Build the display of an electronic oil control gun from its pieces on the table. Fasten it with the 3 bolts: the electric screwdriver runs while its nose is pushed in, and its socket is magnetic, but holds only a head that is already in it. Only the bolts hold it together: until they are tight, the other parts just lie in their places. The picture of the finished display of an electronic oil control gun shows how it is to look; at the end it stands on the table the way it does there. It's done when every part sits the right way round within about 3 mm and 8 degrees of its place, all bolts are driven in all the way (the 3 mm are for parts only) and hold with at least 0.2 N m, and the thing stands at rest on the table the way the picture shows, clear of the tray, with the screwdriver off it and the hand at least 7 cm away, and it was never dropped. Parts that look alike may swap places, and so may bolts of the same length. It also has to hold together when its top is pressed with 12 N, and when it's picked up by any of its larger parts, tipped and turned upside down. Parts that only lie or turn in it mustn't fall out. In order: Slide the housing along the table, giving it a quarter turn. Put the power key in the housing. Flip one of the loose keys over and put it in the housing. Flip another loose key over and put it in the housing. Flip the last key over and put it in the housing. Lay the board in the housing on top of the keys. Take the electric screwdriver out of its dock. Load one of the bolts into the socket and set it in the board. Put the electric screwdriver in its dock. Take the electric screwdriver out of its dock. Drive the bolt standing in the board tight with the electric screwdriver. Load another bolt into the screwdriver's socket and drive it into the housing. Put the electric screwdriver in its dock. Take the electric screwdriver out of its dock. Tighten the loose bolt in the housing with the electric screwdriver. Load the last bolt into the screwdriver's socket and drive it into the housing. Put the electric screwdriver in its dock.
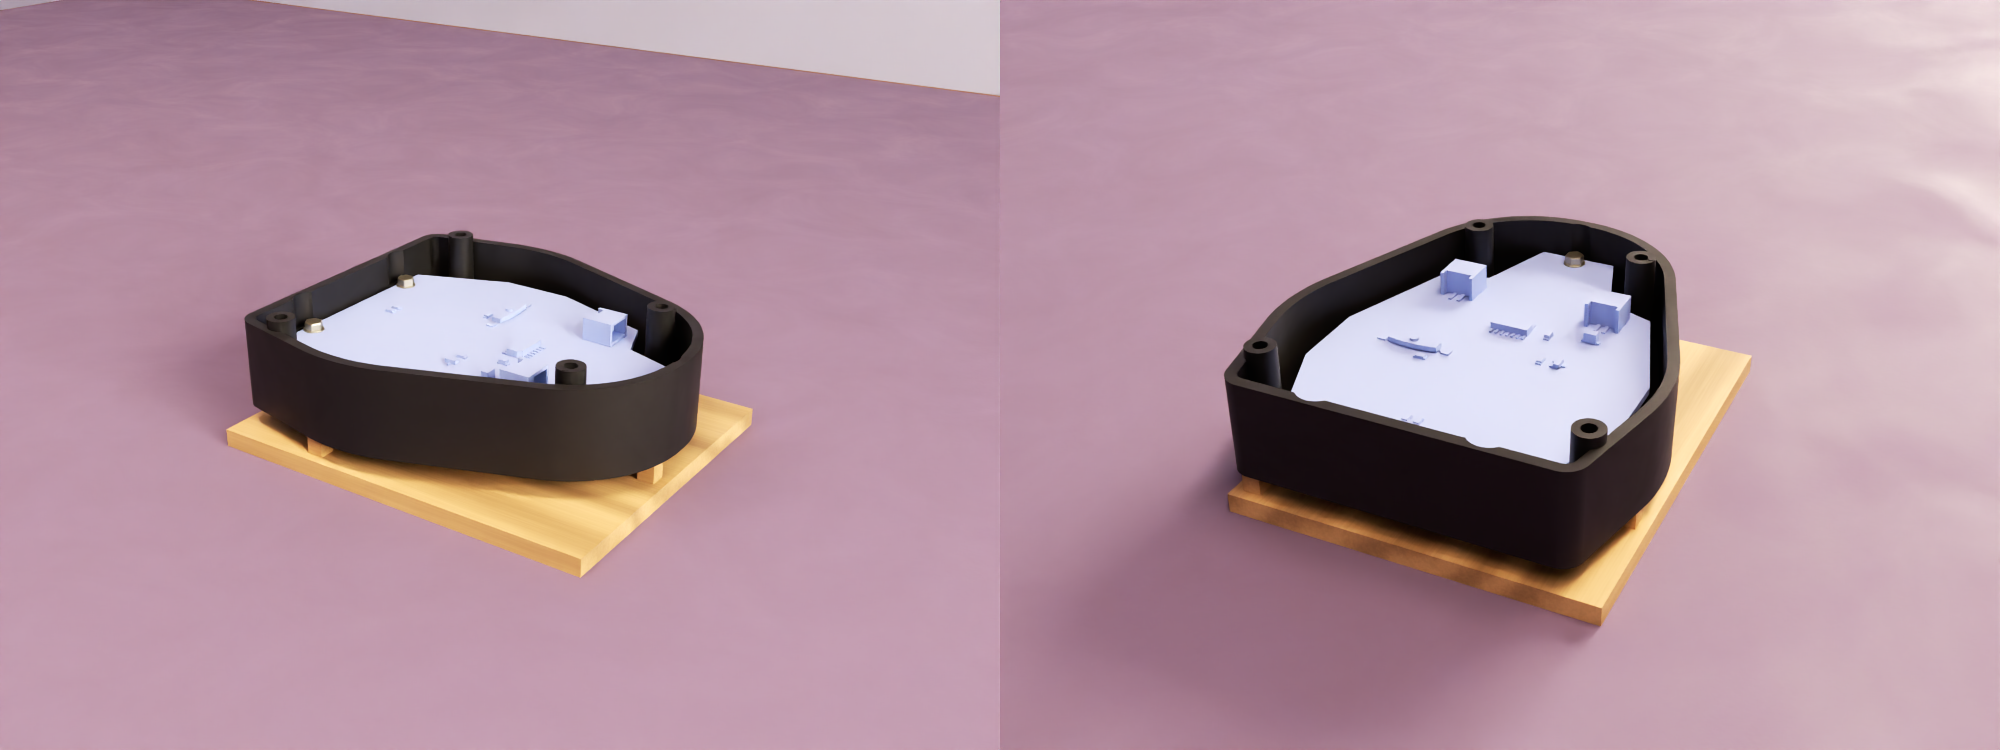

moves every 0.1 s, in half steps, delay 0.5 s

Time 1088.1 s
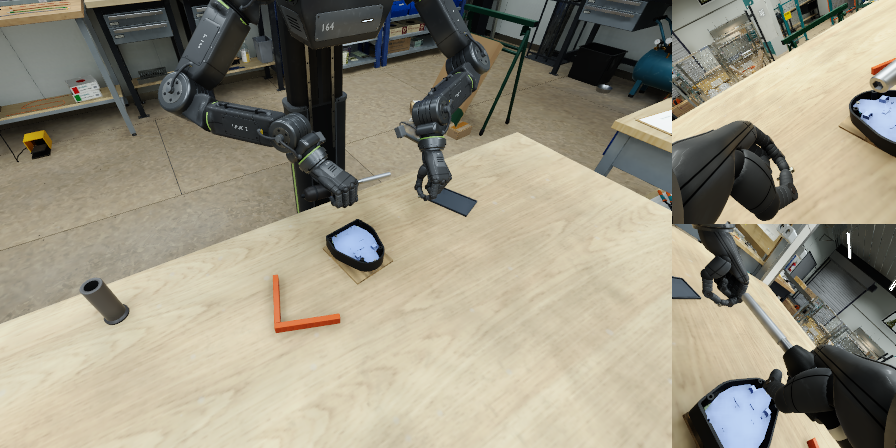C544 R505621388517598487583478448000t534550587i517529561m505529561r492526559l481528555e412580440 L552630407475596489454498589000t515467590i516457591m505463554r492464548l482466544e592583498

Rt495512493
Rt495511494l501505482
Rl501505483
Rt495512494l501505482
Rt495511494
Rt495511495
Rt495512494l501505483
Rt495511494l501505482
Ri499507481l501505483
Rt495512493l501505482
R502498502t495511494
R512510501
R526528500t495512494
R542552495t495511494i500507481l501505483
R555570492l501505482
R559570492t495512493
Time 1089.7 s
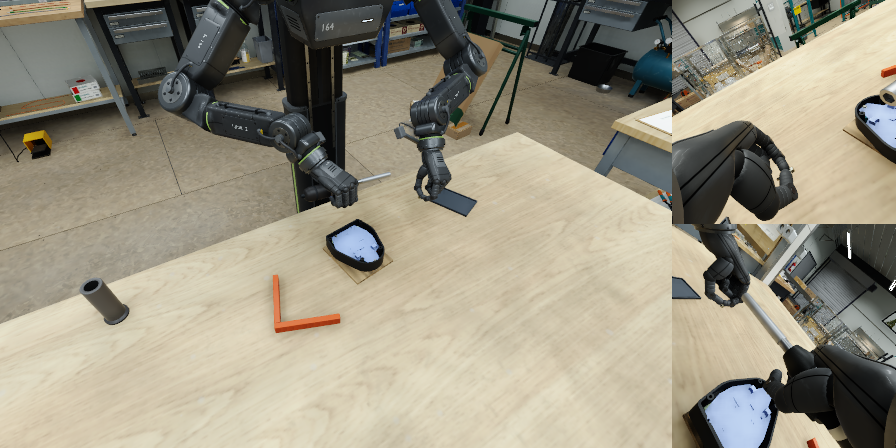C544 R505621388517598487583478448000t534550587i516529561m505529561r492526559l481528555e412580440 L551630406474596489452497588000t515467590i516457591m505463554r492464548l482466544e591584497

R556562498t495511494
R548540505t495511495
R539520513t495512494
R525506512t495511494
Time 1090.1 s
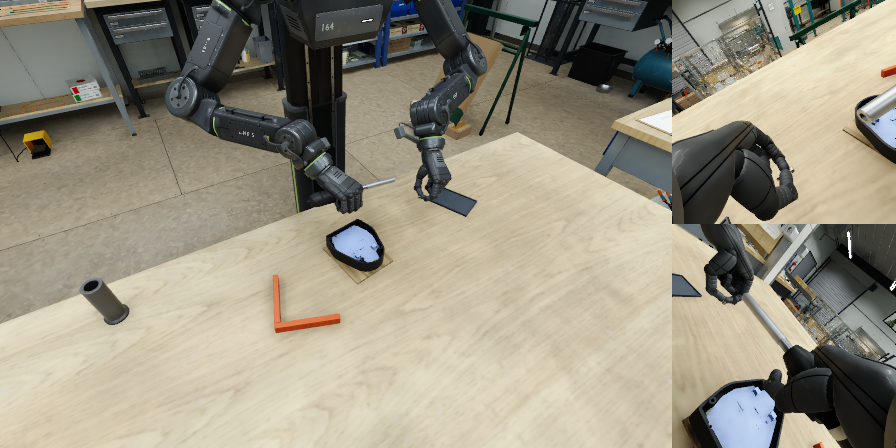C544 R510628387517598487583478448000t534550588i516529561m505529561r492526559l480528555e420586440 L551630406474596489452497588000t515467590i516457591m505463554r492464548l482466544e591584497

hold
Rt495512493 L500498502
R500496502t495511494
hold
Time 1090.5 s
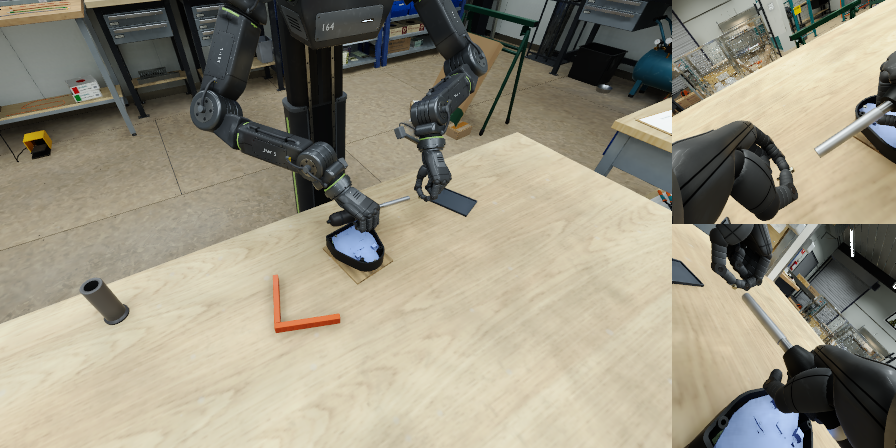C544 R520638386517598487583478448000t534550588i516529561m505529561r492526559l480528555e429591441 L552630406474596489452497588000t515467590i516457591m505463554r492464548l482466544e591584497

Rt495512494
Rt495511495
hold
Rt495512493
Rt494512494
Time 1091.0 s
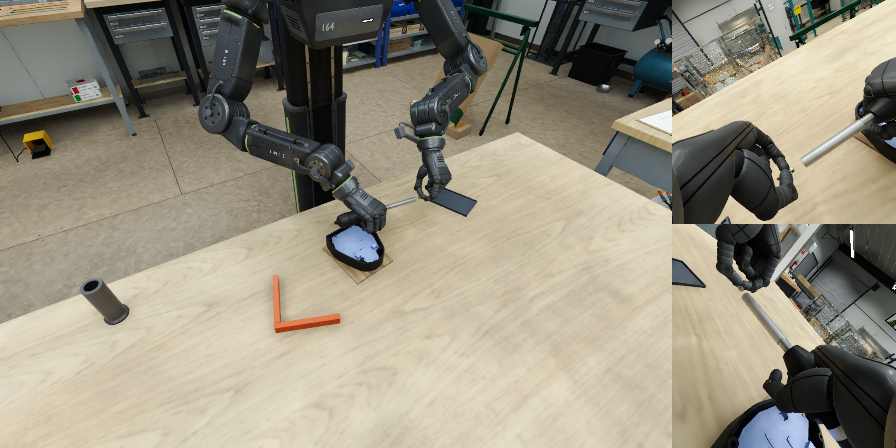C544 R522639387517598487583478448000t534550587i516529561m505529561r492526559l480528555e431592441 L552630406474596489452497588000t515467590i516457591m505463554r492464548l482466544e591584497

Rt494511494
Rt495512493
Rt495511494
hold
Rt495512493
Rt495511494
hold
R502496502498500498500t495512494
R502494500492500495500t495511495
R504494500488500493500i501507481
R508494503486500493500t495512493
R512496505488498495500t495511494
R514496507i500507481
R512498507496500498500t495512493
R508498507t495511494
hold
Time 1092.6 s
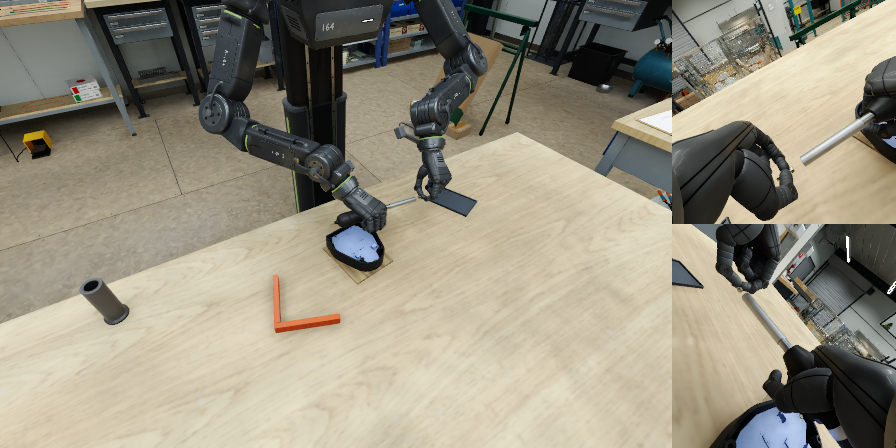C544 R523639386520596482582473450000t534550588i517529561m505529561r492526559l481528555e431593443 L552630406474596489452497588000t515467590i516457591m505463554r492464548l482466544e591584497

Rt495512494
Rt495511494
Rt495511495
Rt495512493
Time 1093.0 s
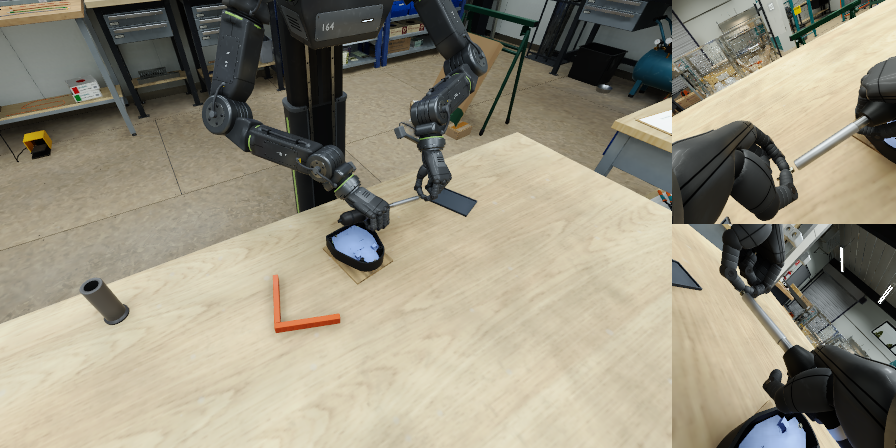C544 R525638387522595478582469451000t534550587i517529561m505529561r492526559l481528555e432594445 L552630406474596489452497588000t515467590i516457591m505463554r492464548l482466544e591584497

Rt495511494
R502498504l501504483
Rt495512494
R502498504t495511494
Rt495511495i499507481l501504482
Rt495512493
R500496504500500502500t495511494
Rl501505483
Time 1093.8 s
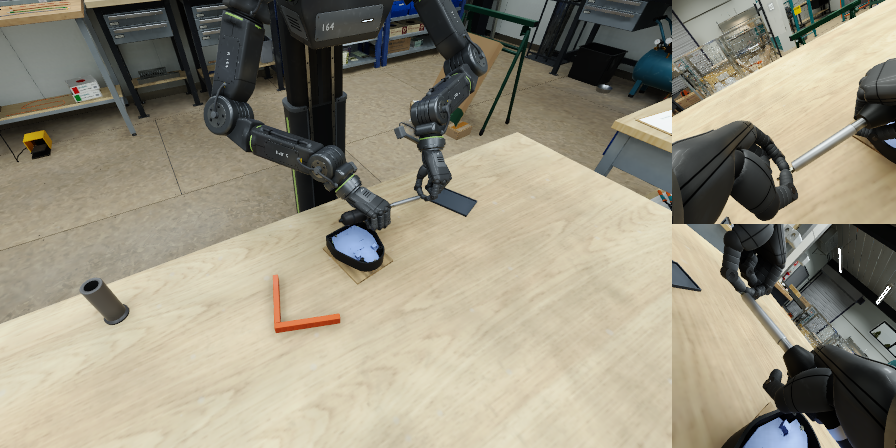C544 R526639387523595478581469451000t534550587i517529561m505529561r492526559l481528555e432594445 L552630406474596489452497588000t515467590i516457591m505463554r492464548l482466544e591584497

Rt495512494
R500498502t495511494
Ri500507481l501504482
R502496500494498496500t495512493
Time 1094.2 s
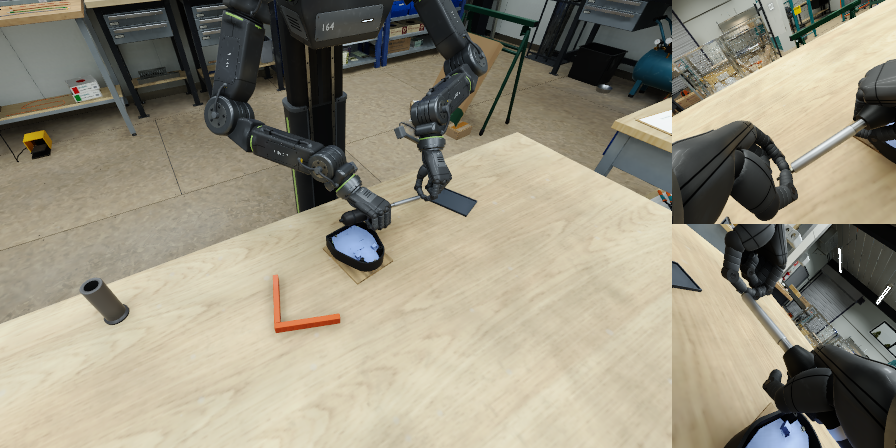C544 R526639387523595478581469451000t534550588i516529561m505529561r492526559l480528555e432595445 L552630406474596489452497588000t515467590i516457591m505463554r492464548l482466544e591584497

R504494496485498491500t495511494l501504483
R504492496479498489500t495511495l501504482
R502492496479498489500t495512494
R500492500484500493500t495511494l501504483
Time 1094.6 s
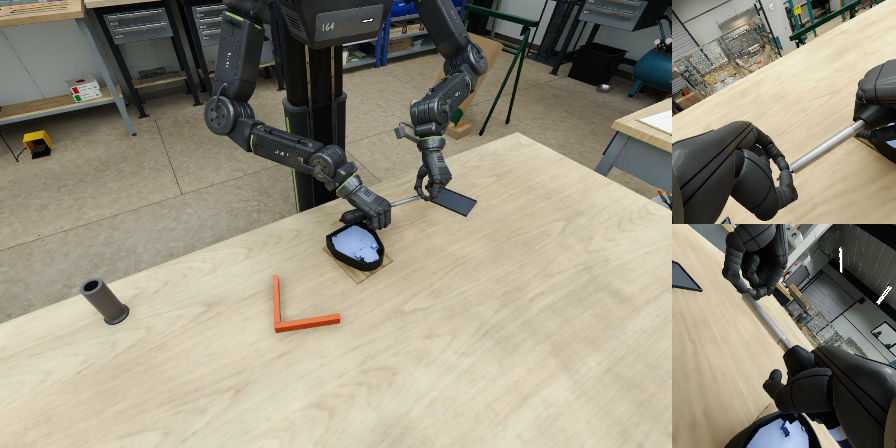C544 R526639387522595478582469451000t534550588i516529561m505529561r492526559l480528555e433595445 L552630406474596489452497588000t515467590i516457591m505463554r492464548l482466544e591584497

R500496502t494511494l501504482
R500498506504500502500t495512493 Lt500496498i500502500
R497502508515502509500t495511494l501504483
R495502510525502514500t495511495l501504482
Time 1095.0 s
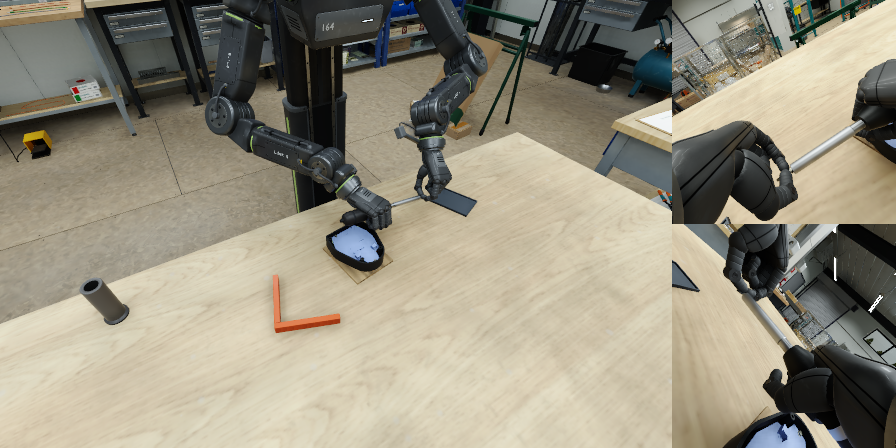C544 R527638386527591470581461455000t534550588i516529561m505529561r492526559l480528555e432596448 L552630406474596489452497588000t515467590i516457591m505463554r492464548l482466544e591584497

R493502512531504516500t495512494 Lt501496498i501503499
R493502512533504518500t495511494l501504483
R495500510531502518500l501504482
R498498506521502513500t495512493 Li500503498
